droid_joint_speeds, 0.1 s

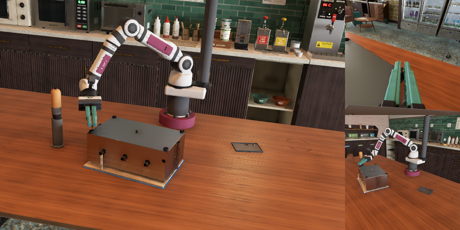R joints 50 55 96 71 83 7, 484 -228 910, 87 42 -25, 43 -90 -1, 6. Camera 1500 181 1355, -93 -13 -35, -16 98 8

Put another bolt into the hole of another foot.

[0.00, 0.02, 0.02, 0.01, 0.01, -0.04, 1.00]
